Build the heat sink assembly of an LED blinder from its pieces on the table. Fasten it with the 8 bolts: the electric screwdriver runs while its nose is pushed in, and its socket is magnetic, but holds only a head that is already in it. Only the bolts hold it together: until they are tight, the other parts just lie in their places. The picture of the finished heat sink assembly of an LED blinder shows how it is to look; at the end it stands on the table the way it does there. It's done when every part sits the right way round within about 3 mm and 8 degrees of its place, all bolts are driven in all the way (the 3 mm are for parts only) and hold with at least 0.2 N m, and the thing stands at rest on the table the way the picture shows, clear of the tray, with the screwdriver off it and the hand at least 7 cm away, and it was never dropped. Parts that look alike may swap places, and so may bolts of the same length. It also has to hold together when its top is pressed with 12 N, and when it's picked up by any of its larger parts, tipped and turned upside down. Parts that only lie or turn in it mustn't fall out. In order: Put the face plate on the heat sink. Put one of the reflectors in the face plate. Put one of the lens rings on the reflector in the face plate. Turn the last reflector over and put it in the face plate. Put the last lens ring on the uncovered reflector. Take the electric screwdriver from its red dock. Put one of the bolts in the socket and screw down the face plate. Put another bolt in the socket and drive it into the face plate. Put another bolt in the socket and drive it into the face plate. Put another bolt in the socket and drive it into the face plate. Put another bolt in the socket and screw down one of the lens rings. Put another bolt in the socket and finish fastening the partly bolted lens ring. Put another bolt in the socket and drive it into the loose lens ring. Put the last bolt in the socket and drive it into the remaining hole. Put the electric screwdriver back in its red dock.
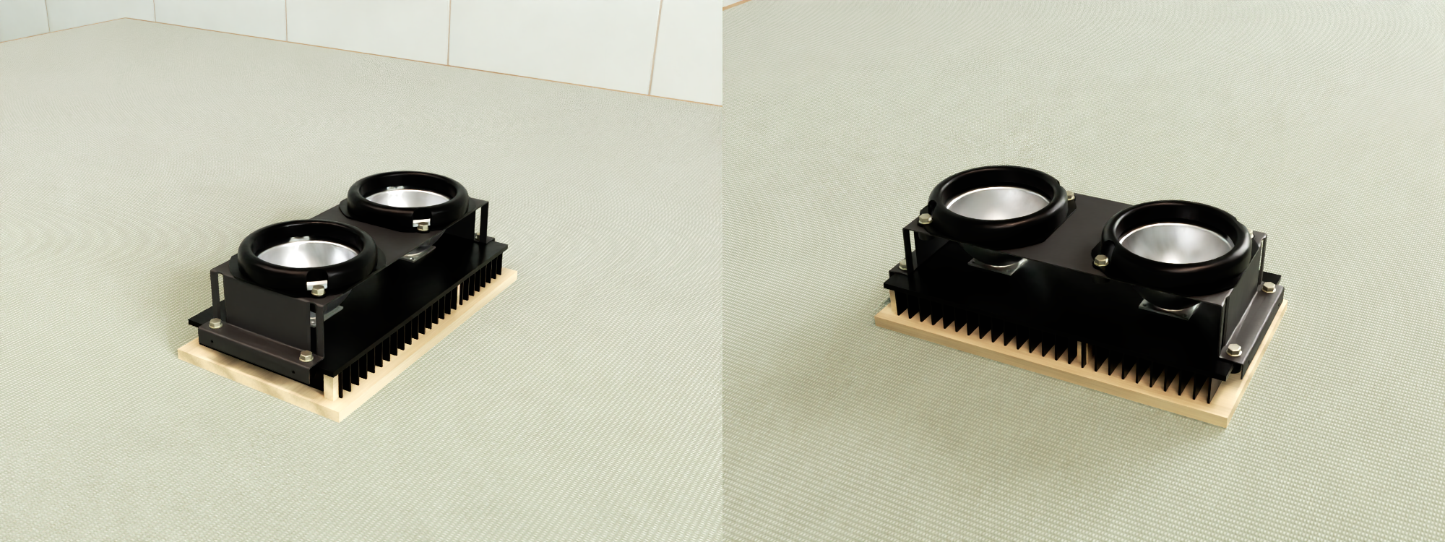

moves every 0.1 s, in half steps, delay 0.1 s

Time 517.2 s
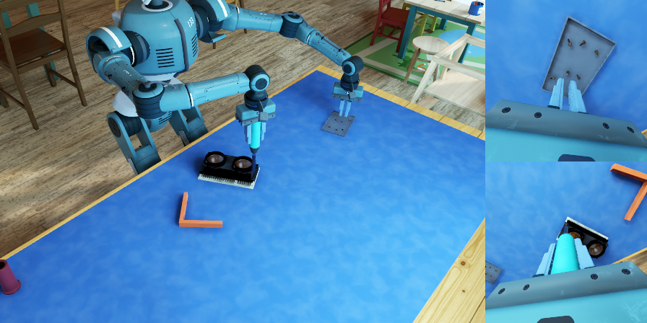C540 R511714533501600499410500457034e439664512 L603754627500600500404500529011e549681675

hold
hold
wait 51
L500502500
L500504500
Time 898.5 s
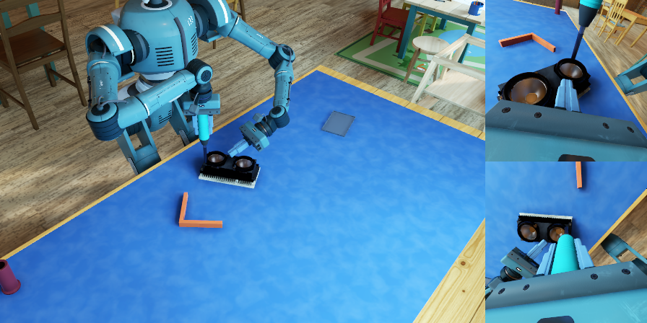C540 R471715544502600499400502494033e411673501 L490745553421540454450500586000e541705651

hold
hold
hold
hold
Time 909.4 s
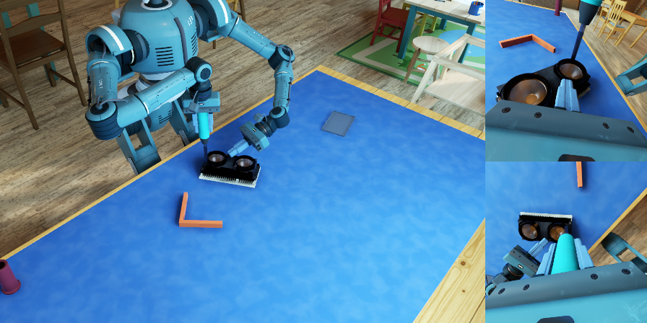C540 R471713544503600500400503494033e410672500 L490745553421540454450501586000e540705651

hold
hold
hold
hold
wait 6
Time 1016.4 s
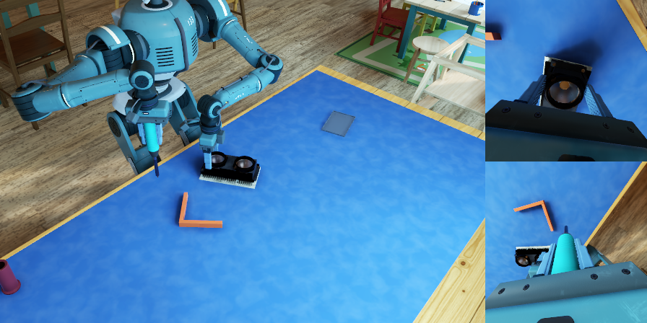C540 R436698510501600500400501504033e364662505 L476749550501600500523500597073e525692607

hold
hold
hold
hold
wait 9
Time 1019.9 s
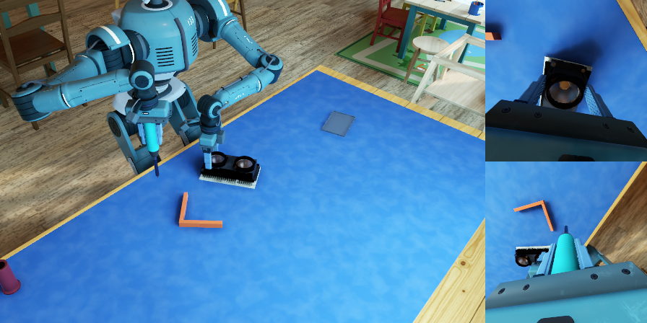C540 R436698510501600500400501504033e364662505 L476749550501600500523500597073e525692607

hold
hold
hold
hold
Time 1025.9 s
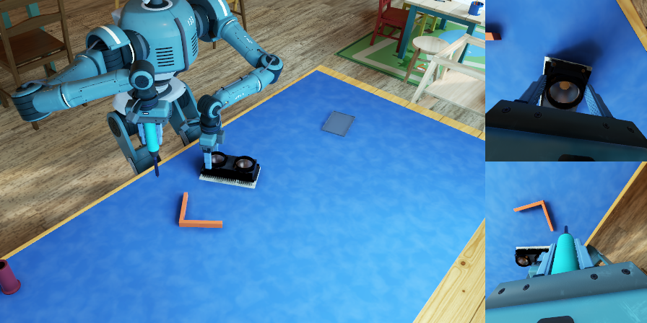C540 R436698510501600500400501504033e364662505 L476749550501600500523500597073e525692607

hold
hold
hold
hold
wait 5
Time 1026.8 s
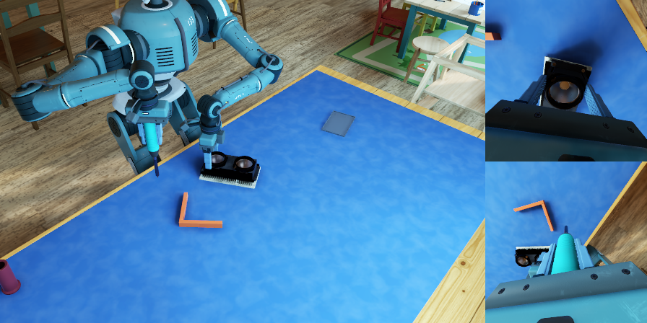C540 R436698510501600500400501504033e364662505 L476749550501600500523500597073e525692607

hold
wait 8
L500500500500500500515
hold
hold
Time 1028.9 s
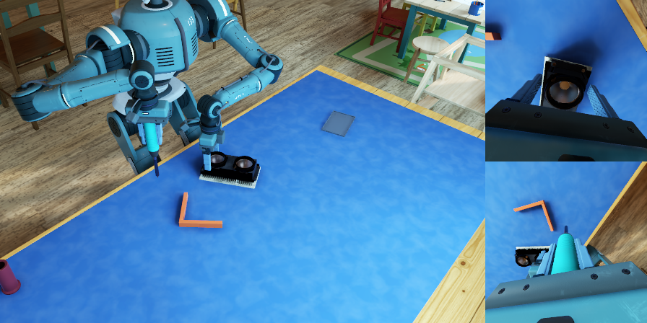C540 R436698510501600500400501504033e364662505 L476749550501600500523500597088e525692607

hold
hold
hold
hold
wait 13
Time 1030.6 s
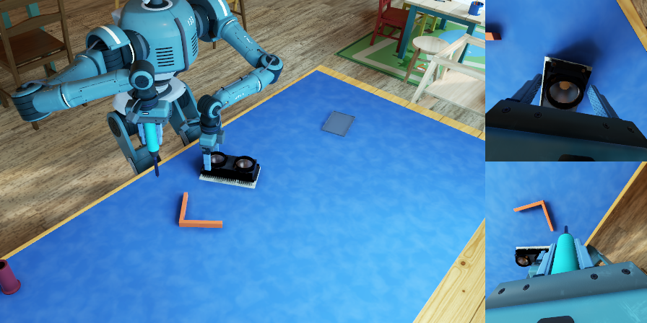C540 R436698510501600500400501504033e364662505 L476749550501600500523500597088e525692607

hold
hold
hold
hold
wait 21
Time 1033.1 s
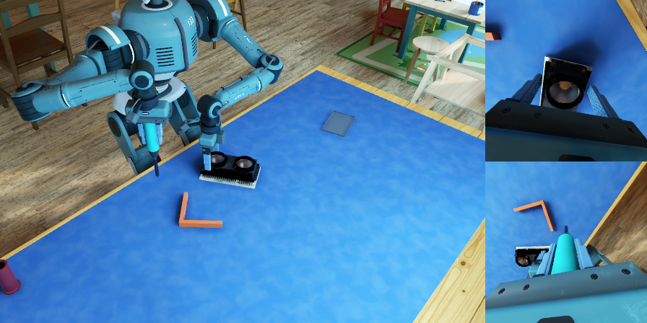C540 R436698510501600500400501504033e364662505 L476749550501600500523500597088e525692607

hold
hold
hold
hold
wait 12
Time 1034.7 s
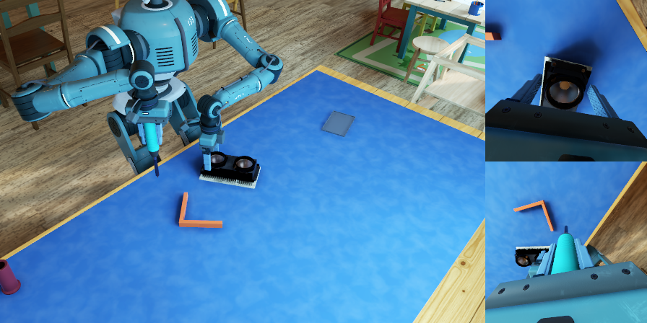C540 R436698510501600500400501504033e364662505 L476749550501600500523500597088e525692607

hold
hold
hold
hold
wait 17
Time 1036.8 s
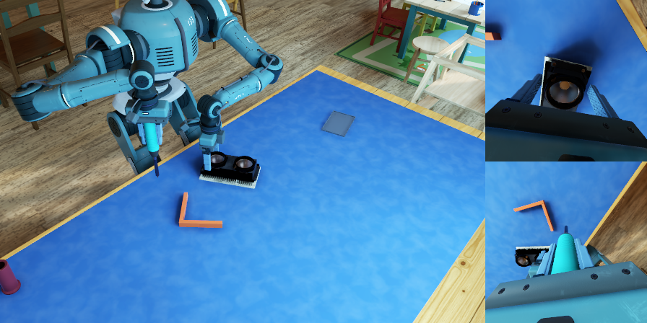C540 R436698510501600500400501504033e364662505 L476749550501600500523500597088e525692607

hold
hold
hold
hold
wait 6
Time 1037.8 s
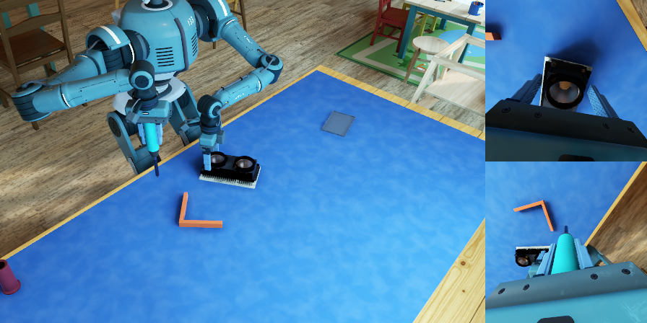C540 R436698510501600500400501504033e364662505 L476749550501600500523500597088e525692607

hold
hold
hold
hold
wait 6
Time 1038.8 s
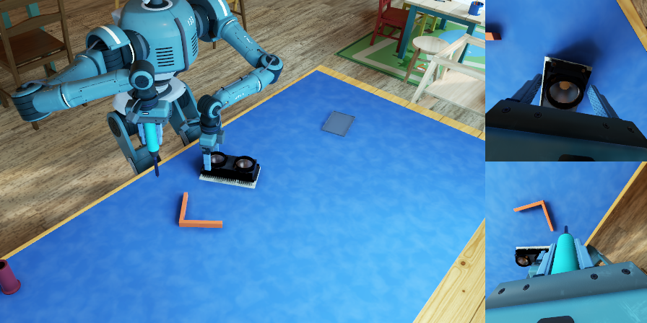C540 R436698510501600500400501504033e364662505 L476749550501600500523500597088e525692607

hold
hold
hold
hold
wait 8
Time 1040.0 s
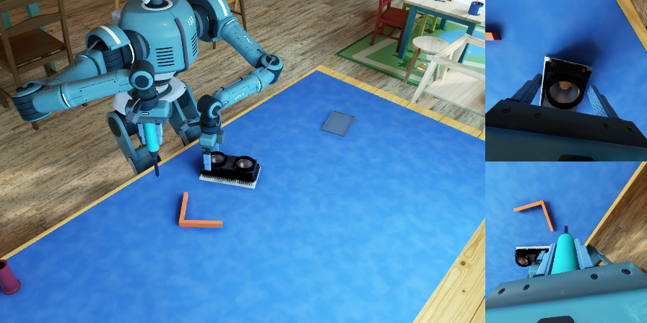C540 R436698510501600500400501504033e364662505 L476749550501600500523500597088e525692607

L499500503504500499500
L499502503510500498500
L497504503516500496500
L497506503519502495500
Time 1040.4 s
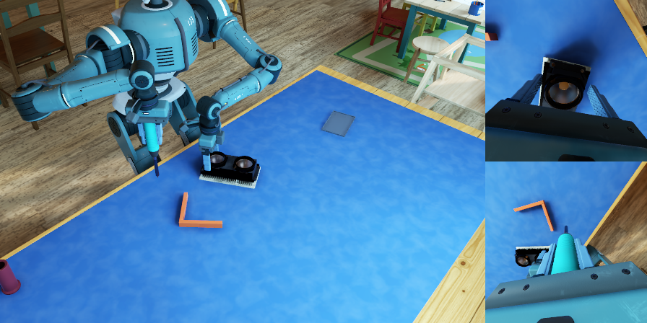C540 R437698510501600500400501504033e364662505 L476750551501600503523497597088e524692606

L494506502520502497500
L496504501518500497500
L498504501512500498500
L501502502507500497500
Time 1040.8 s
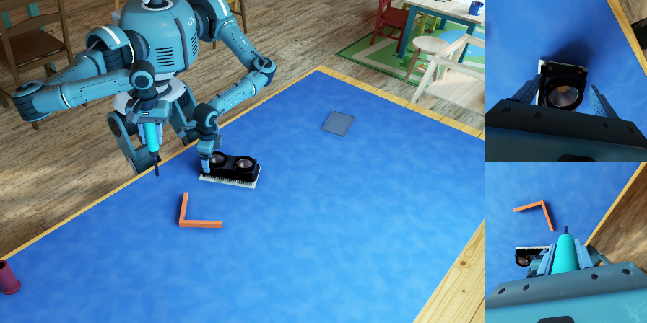C540 R436698510501600500400501504033e364662505 L475751551504598517523483596088e519691601

hold
L500500500
hold
hold
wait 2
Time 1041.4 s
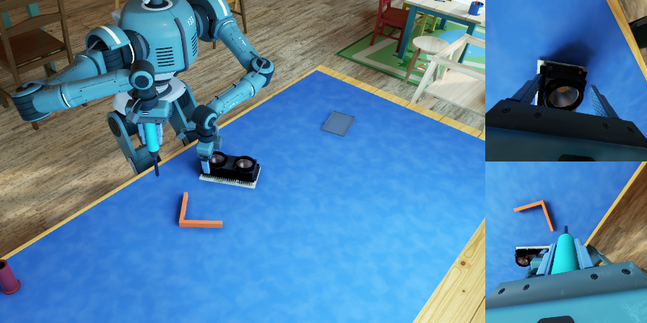C540 R437698510501600500400501504033e364662505 L475751551505598520523479595088e517691600

hold
hold
hold
hold
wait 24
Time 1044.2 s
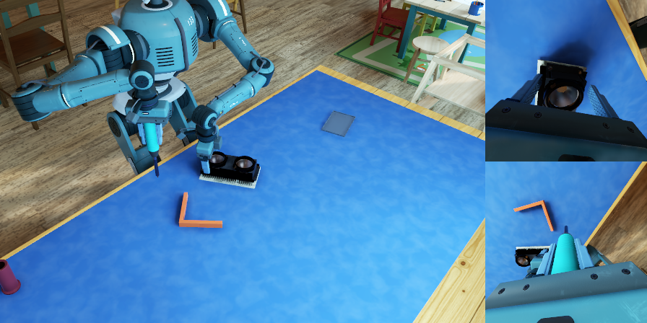C540 R436698510501600500400501504033e364662505 L475751551505598520523479595088e517691600

hold
hold
hold
hold
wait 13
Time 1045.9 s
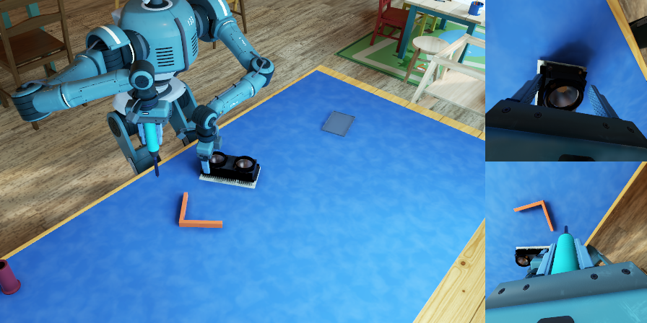C540 R436698510501600500400501504033e364662505 L475751551505598520523479595088e517691600

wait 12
L500500500500500500460
L500500500500500500460
L500500500500500500460
L498500501500500500460
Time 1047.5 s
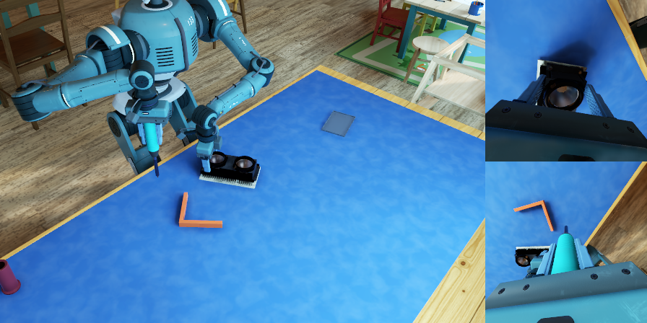C540 R436698510501600500400501504033e364662505 L475751551505598520523479595072e517691600

L500500500498500501460
L500500500498500501460
L500500500500500500490
L500500500500500500490
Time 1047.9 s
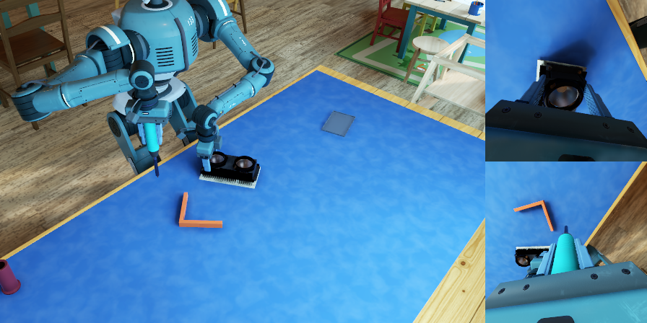C540 R436698510501600500400501504033e364662505 L475751551505598520523479595071e517691600

L498500501498500501490
hold
hold
hold
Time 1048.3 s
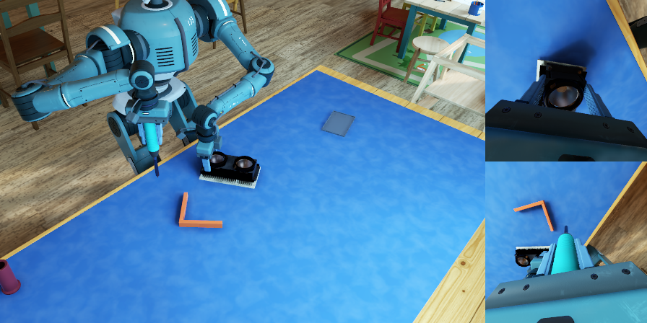C540 R437698510501600500400501504033e364662505 L475751551505598520523479595071e517691600

hold
hold
hold
hold
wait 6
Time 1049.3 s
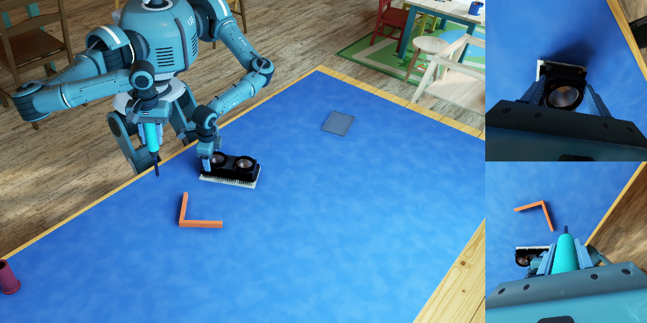C540 R437698510501600500400501504033e364662505 L475751551505598520523479595071e517691600

hold
hold
hold
hold
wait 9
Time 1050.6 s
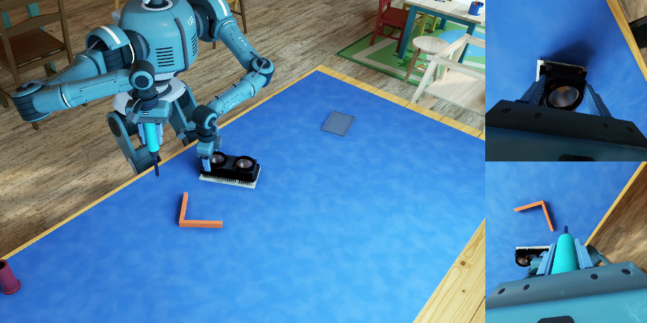C540 R437698510501600500400501504033e364662505 L475751551505598520523479595071e517691600

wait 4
L500500500500500500517
hold
hold
L500500500498500501500
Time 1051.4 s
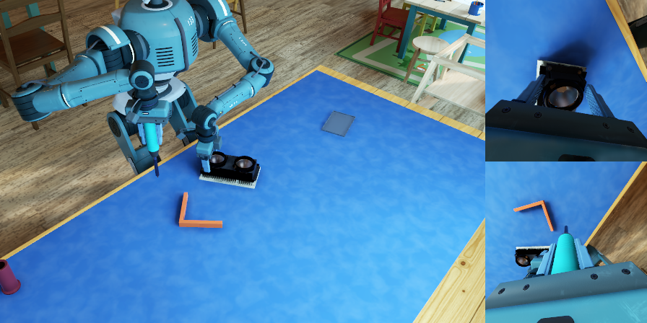C540 R436698510501600500400501504033e364662505 L475751551506598521523479595082e517691600

hold
hold
hold
hold
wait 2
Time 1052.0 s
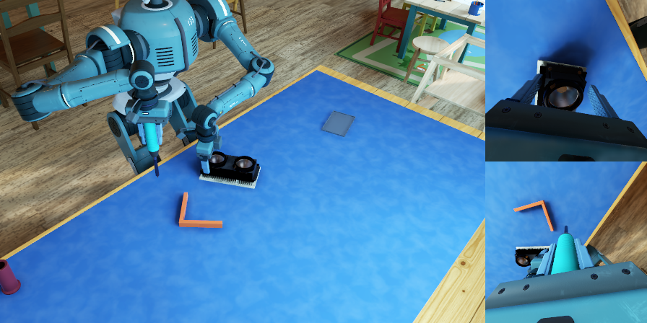C540 R436698510501600500400501504033e364662505 L475751551505598520523479595088e517691600

hold
hold
hold
hold
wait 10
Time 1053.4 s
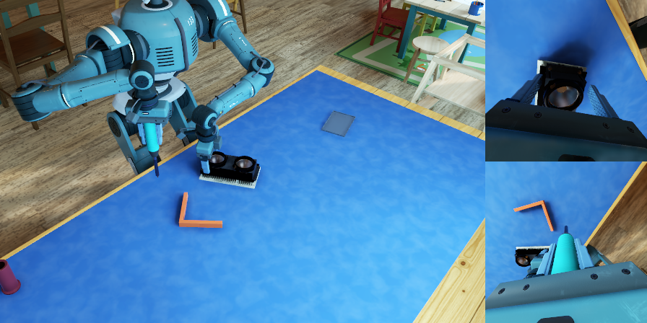C540 R436698510501600500400501504033e364662505 L475751551505598520523479595088e517691600

hold
hold
hold
hold
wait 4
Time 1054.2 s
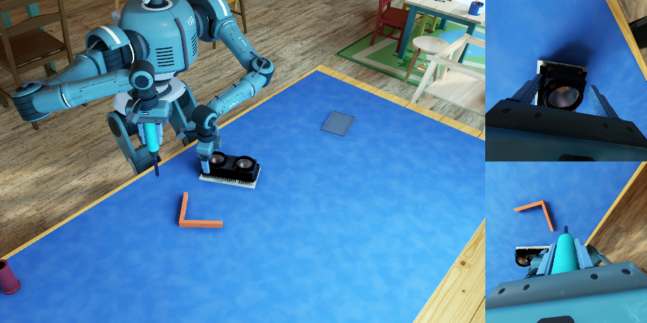C540 R436698510501600500400501504033e364662505 L475751551505598520523479595088e517691600

hold
hold
hold
hold
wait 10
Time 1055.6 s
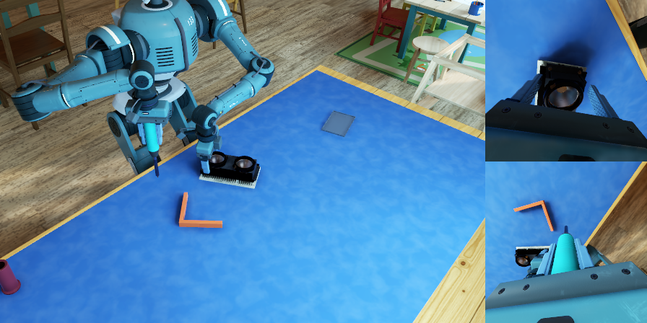C540 R436698510501600500400501504033e364662505 L475751551505598520523479595088e517691600

hold
hold
hold
hold
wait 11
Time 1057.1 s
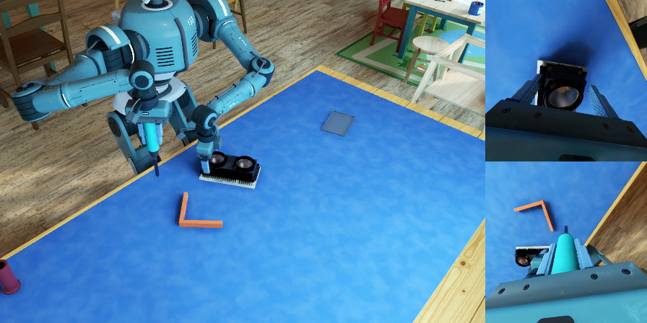C540 R436698510501600500400501504033e364662505 L475751551505598520523479595088e517691600

hold
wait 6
L500498500
L499494498500496500500
L499490498498490501500
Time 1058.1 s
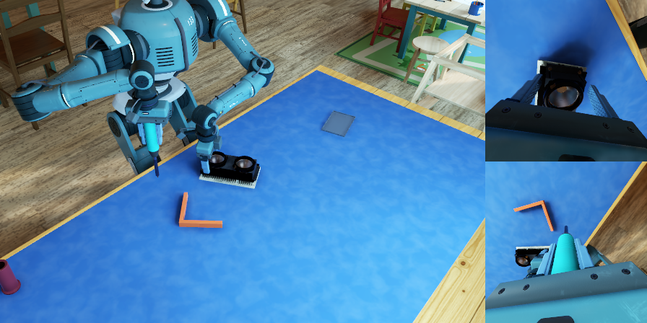C540 R436698510501600500400501504033e364662505 L475751551505598520523479595088e517691600

L497490497497484499500e506492498
L496490495497480499500
L493492494498476501500
L493494494496474501500
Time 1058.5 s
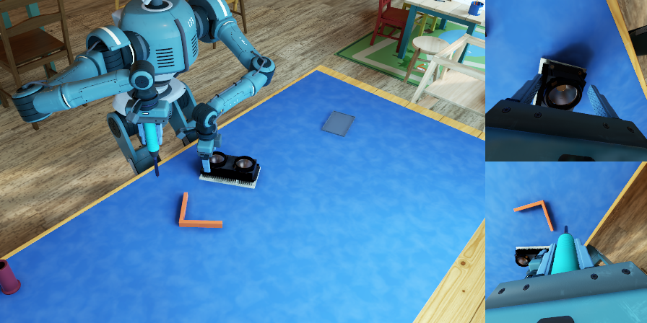C540 R436698510501600500400501504033e364663505 L475749551504598519515481597088e518690600

L495500493498474501500
L496500495498480501500
L497500497498486501500
L499500498
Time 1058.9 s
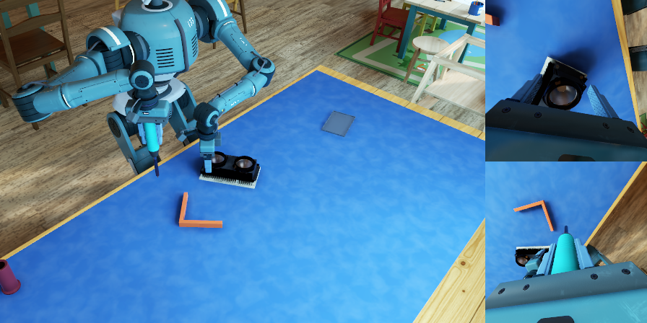C540 R437698510501600500400501504033e364662505 L473748549500598518496482598088e518691600

L499500498500498500500
hold
L500500500500500500491
L501500502
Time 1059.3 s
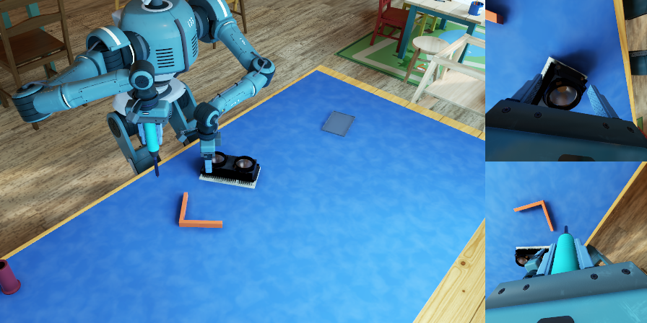C540 R436698510501600500400501504033e364662505 L473748549499598517493483598088e518692600

hold
hold
hold
hold
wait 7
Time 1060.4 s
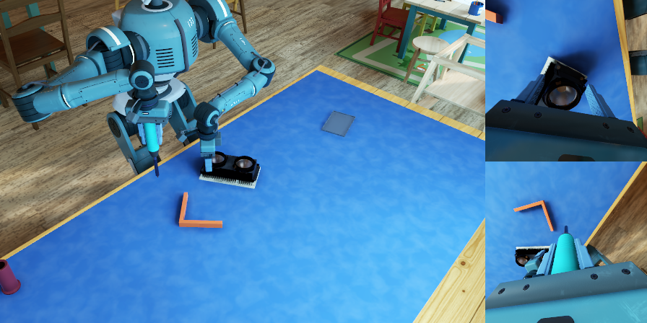C540 R436698510501600500400501504033e364662505 L473748549499599517493483598079e518692600

hold
hold
hold
hold
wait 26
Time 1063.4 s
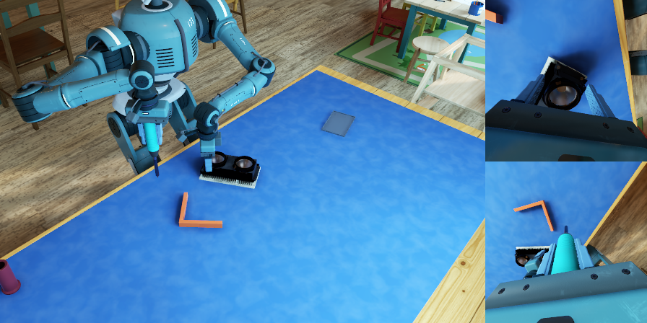C540 R436698510501600500400501504033e364662505 L473748549499599517493483598079e518692600

hold
hold
hold
hold
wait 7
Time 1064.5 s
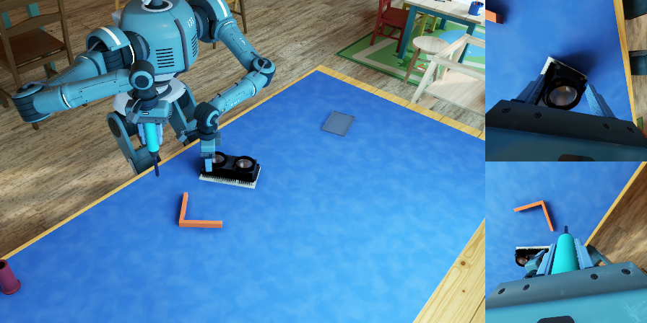C540 R436698510501600500400501504033e364662505 L473748549499599517493483598079e518692600

hold
hold
hold
hold
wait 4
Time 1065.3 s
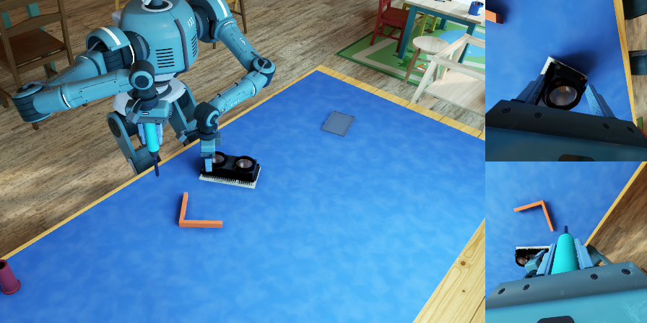C540 R436698510501600500400501504033e364662505 L473748549499599517493483598079e518692600

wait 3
L500500500500500500495
hold
L500500500500500500495
hold
L500500500500500500495
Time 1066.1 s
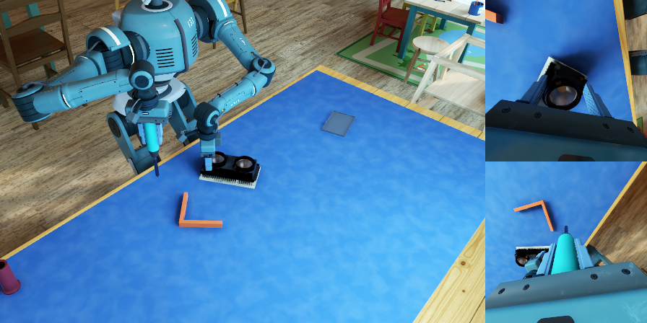C540 R436698510501600500400501504033e364662505 L473748549499599517493483598070e518692600

hold
L500500500500500500495
hold
hold
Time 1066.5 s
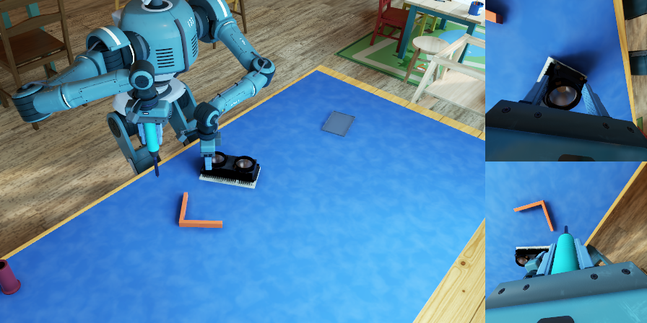C540 R436698510501600500400501504033e364662505 L473748549499598517492483598065e518692600

L500500500500500500505
hold
hold
hold
L503500501499502498505
